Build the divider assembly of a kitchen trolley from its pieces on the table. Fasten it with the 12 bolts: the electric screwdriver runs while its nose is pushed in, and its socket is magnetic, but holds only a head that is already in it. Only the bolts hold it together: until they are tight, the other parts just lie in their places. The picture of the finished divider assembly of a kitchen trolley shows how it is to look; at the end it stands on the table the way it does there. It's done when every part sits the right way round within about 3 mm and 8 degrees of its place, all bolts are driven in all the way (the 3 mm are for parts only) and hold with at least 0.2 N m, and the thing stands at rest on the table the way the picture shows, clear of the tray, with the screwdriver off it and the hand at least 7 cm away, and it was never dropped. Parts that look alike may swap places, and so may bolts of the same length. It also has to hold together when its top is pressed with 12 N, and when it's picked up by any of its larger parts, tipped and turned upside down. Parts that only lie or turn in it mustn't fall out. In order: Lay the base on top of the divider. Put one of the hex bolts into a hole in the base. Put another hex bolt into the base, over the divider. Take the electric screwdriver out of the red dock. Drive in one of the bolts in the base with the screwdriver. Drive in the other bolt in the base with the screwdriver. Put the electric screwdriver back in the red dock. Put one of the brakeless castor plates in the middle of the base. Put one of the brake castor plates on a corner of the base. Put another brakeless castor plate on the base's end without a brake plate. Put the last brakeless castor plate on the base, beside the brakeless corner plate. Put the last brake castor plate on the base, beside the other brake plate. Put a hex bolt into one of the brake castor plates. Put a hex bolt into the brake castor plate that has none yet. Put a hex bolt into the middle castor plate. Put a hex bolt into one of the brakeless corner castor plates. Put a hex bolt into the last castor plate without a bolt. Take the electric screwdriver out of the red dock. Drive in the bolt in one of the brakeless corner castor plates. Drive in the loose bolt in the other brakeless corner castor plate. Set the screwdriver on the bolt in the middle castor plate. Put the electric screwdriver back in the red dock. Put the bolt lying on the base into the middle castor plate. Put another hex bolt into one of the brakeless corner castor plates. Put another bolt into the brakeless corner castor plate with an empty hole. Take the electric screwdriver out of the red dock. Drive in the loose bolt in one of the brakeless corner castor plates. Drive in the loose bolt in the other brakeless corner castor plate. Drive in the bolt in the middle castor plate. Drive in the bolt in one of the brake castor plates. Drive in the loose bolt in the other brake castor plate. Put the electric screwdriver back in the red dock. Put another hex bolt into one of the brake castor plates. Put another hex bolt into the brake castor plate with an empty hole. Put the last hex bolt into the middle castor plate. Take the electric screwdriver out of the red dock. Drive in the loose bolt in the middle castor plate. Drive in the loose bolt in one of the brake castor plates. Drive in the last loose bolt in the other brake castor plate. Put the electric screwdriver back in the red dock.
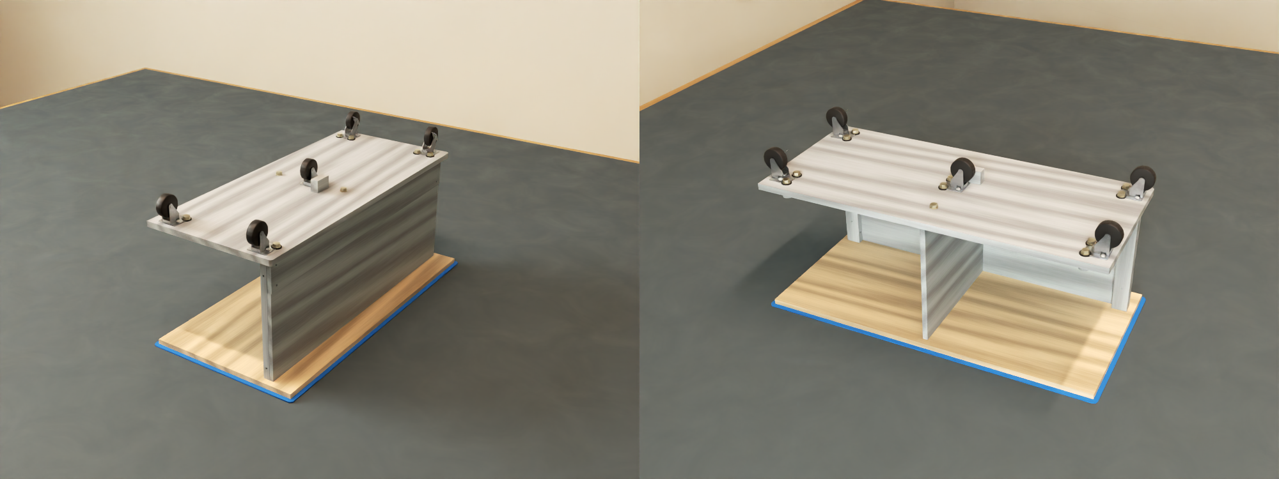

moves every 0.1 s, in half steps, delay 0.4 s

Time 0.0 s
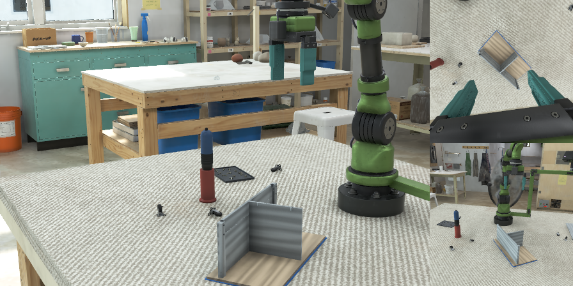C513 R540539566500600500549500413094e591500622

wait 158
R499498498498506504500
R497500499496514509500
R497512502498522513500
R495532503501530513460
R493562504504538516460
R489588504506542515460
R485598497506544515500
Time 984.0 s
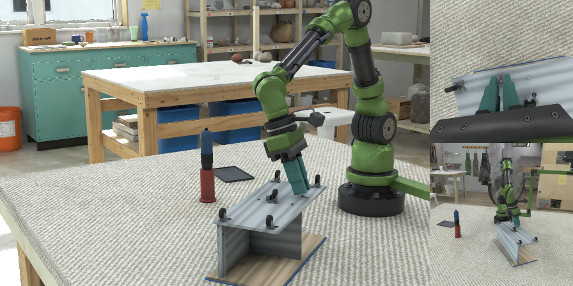C513 R546596560535592483455501411012e578505613

R502502499480500461500
R503504501485500474500
R501506502492500486500
R501506502497500495500
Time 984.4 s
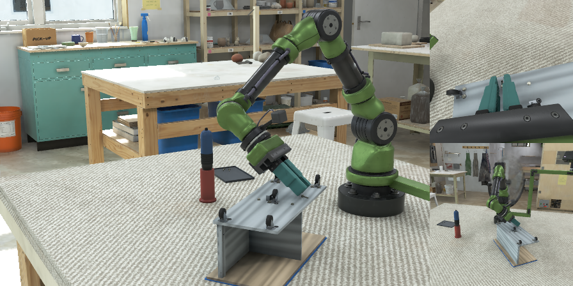C513 R547595559569561462452500412012e560513614

R500504500
hold
hold
hold
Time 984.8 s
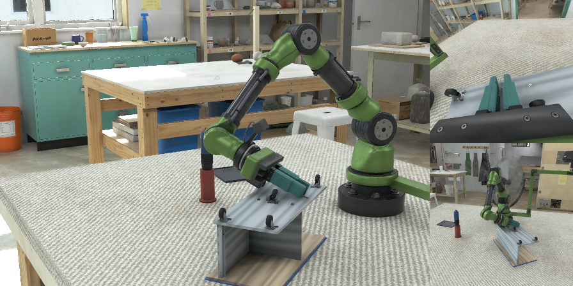C513 R547596559580540455451500413012e551521615

hold
R501500502500500500488
hold
hold
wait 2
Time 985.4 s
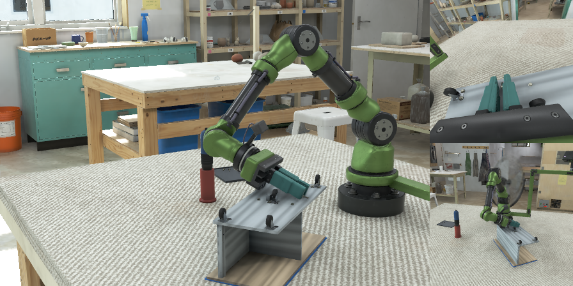C513 R547596559580539455451500413012e550521614

hold
hold
hold
hold
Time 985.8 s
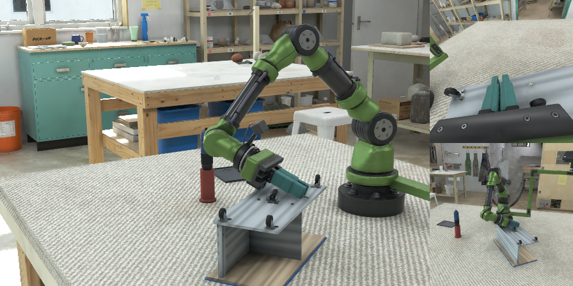C513 R548596560580539455451500413006e550521615

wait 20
R500498500
R499494498
R499488498
R500482500500500504500
R500472500504498519500
R500464496508494534500
R499458489510490550500
R494458478509486560500
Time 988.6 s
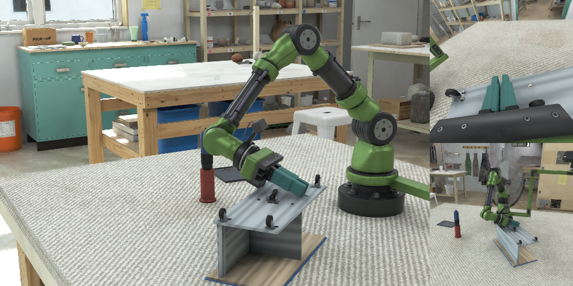C513 R547595559580539455451500413006e551520615

R489466460507480565500
R483474443505476566500
R475480424503472565500
R469484409503468563500
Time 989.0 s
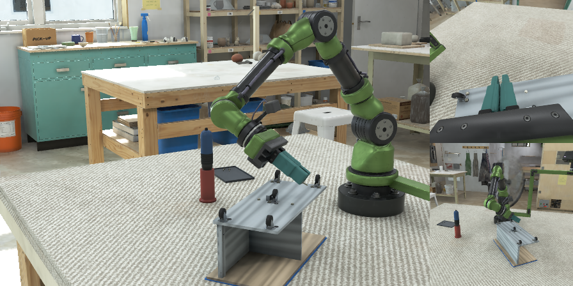C513 R547588558570560461456493410006e563511616

R463490404504468560500
R461504407508468555500
R462526418514472545500
R468544436516476537500
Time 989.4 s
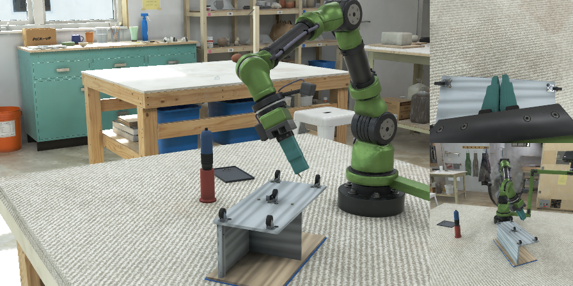C513 R544581546538589475480481404006e575506613

R475550457517482525500
R482546473514488517500
R488538484510492510500
R493524492507494505500
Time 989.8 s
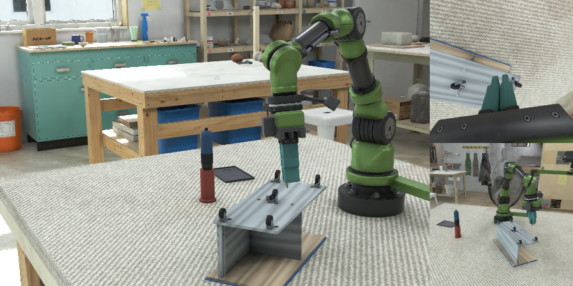C513 R535582526504599487511487401006e574512599

R496512498
hold
hold
hold
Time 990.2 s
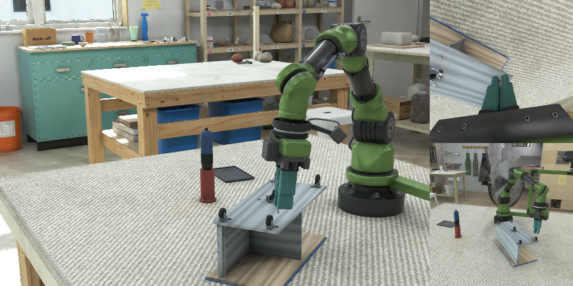C513 R531591519490599497522500402006e573520588

hold
hold
hold
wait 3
R500504500
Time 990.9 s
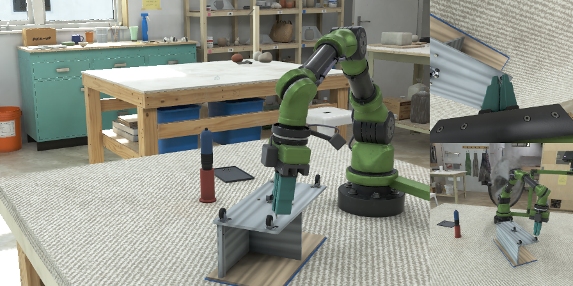C513 R531593519489599499523501403006e573521587

R500510500
R501514502
R500514500
R500510500
R500508500
R500506500
hold
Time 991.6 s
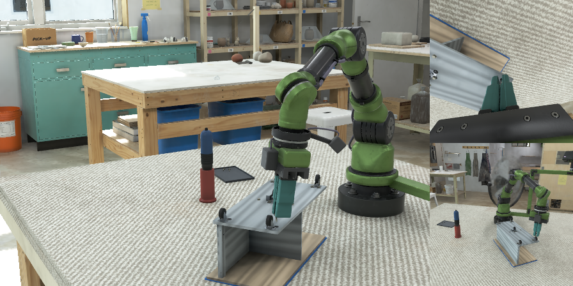C513 R531595519489599499523502403006e572521587

R500502500
R500502500
R500504500
hold
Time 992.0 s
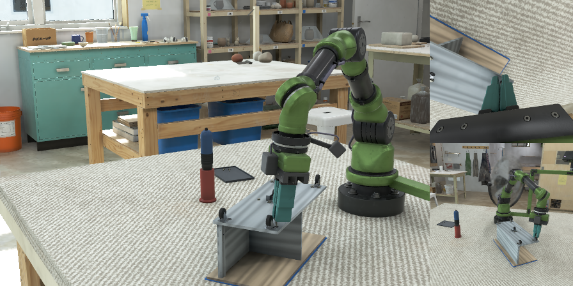C513 R531597519489599499523501403006e572522586

R500502500
R500502500
hold
hold
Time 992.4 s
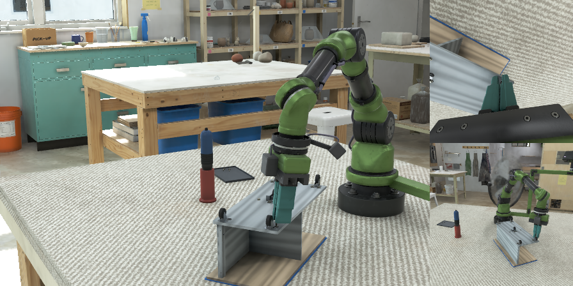C513 R531597519489599499523501403006e572522586

hold
hold
hold
hold
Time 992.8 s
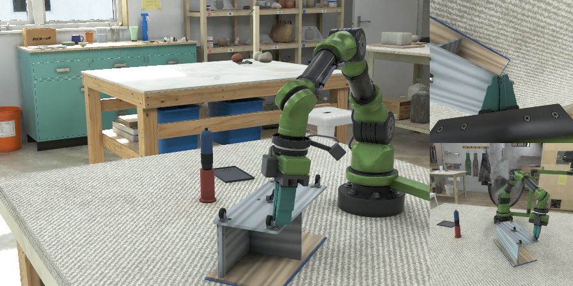C513 R531598519489599499523501403006e572522586

R500502500
hold
R503504501
hold
R503504501
hold
R503504501
hold
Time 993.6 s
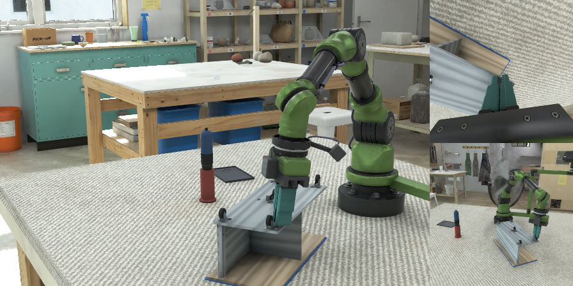C513 R531598519489599499523501403006e572522586

R501506502
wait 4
R500504500
R498502501
hold
R497502499
hold
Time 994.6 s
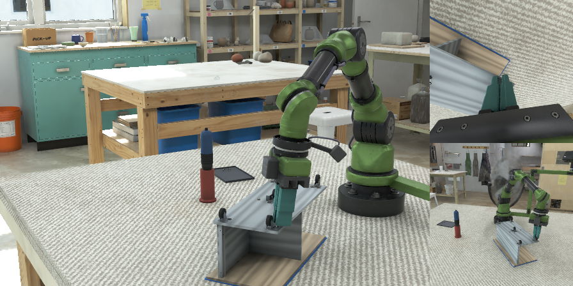C513 R531599519489599499523501403006e572522586

R501502497
R503502498
R504502500
R504502502
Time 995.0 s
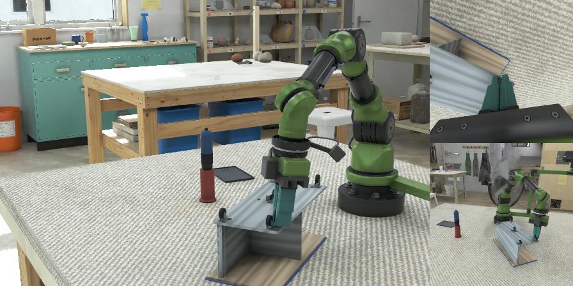C513 R531599519489599499523501403006e572522586

R502502503
R499502503
R498502501
hold
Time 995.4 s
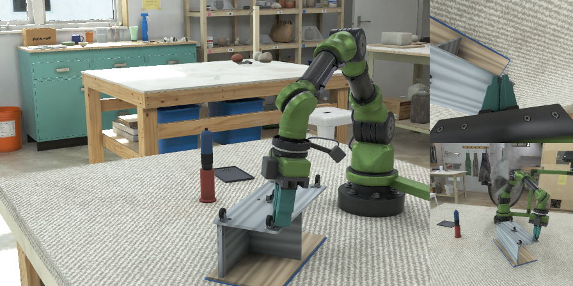C513 R531599519489599499523502403006e572522586

R499502498
hold
R502504499
hold
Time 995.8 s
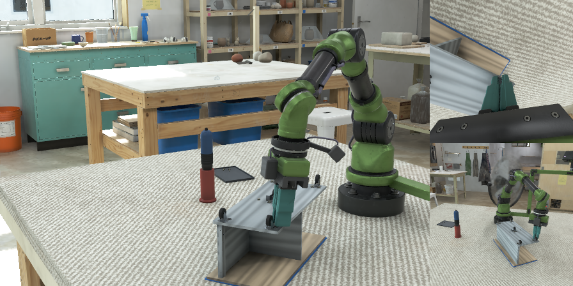C513 R531599519489599499523501403006e572522586

hold
R500504500500500500500
hold
hold
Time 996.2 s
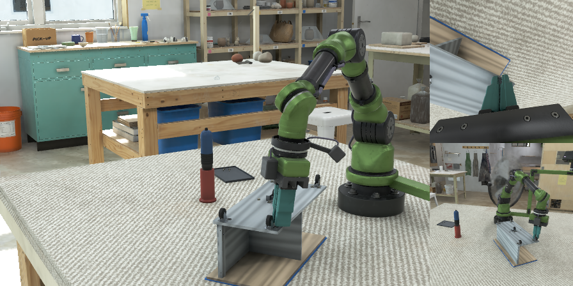C513 R531599519489599499523502403006e572522586

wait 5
R500502500
R500502500500500500515
R500502500500500500506
hold
hold
hold
hold
R500498500
R500494500
R500490500
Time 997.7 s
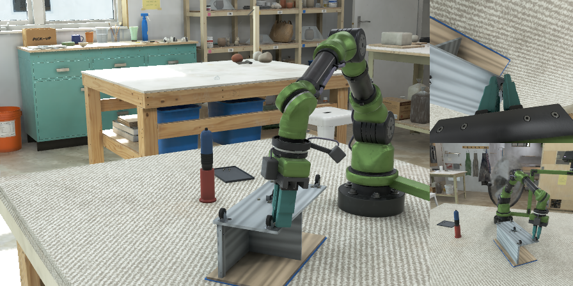C513 R531599519489599499523502403020e572522586

R500486500
R499480498
R500474500
R501474502
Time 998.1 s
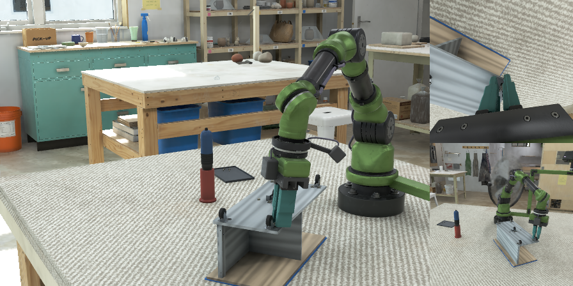C513 R531599519489599499523502403012e572522586

R500484500
hold
hold
hold
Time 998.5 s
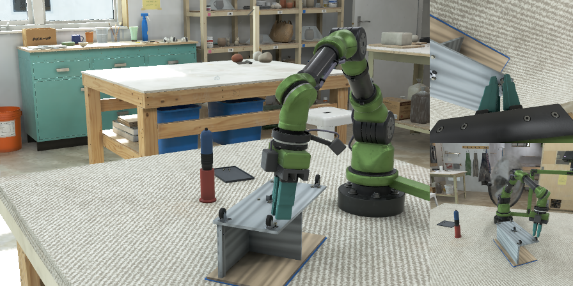C513 R531594519489599499523502403012e573521587

hold
hold
hold
hold
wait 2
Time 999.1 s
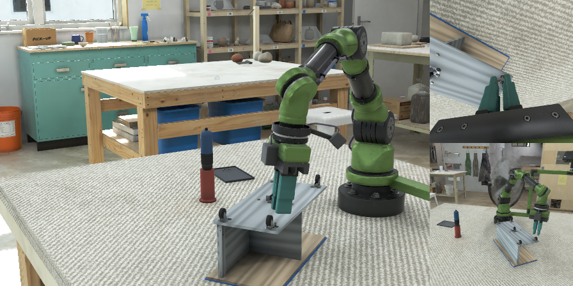C513 R531592519489599499523502403012e573521587

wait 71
R501498502
R497488515502506499500
R494476533504514495500
R492464555506524494500
R492454571508532493500
R489448582510538490500
R491446588510542490500
R491446593513546490500
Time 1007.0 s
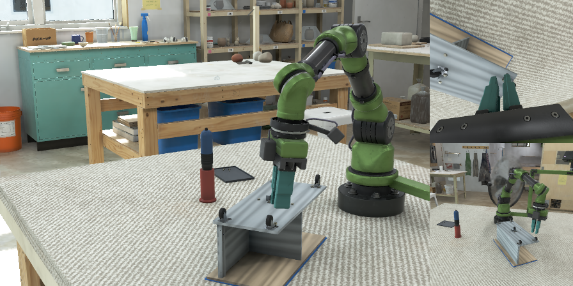C513 R530590523490600501518503402012e573519589

R491448597513548490500
R492452599512548489500
R492454599512550489500
R492458599515556489500
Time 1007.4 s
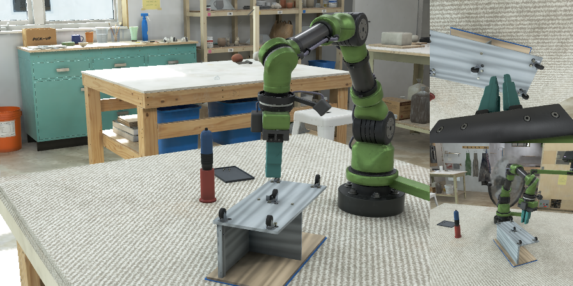C513 R528579540498600509491508401012e575513597

R493460601517558490500
R494464602516560488500
R494470602515564489500
R494478602517566490500
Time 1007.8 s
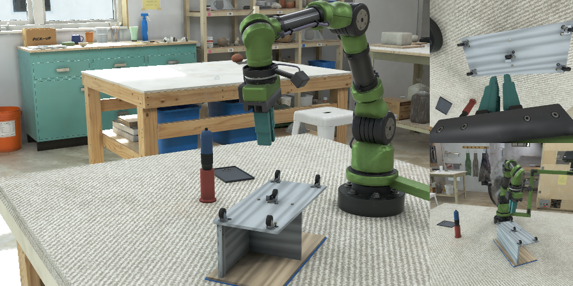C513 R527568561511598515457519412012e577508606

R495484600519568489500
R497488596518570492500
R499492591518568492500
R500498585518568492500
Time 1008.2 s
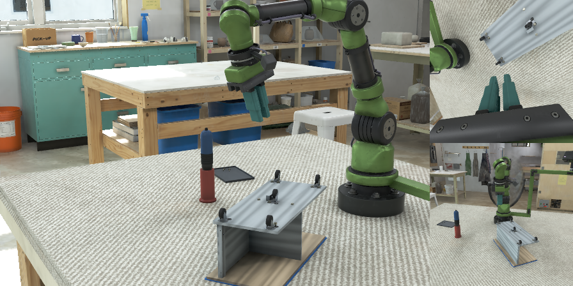C513 R526560584527595517424532443012e577505613

R501504582519568494500
R502506580518568495500
R502508577518568495500
R503508574518568495500
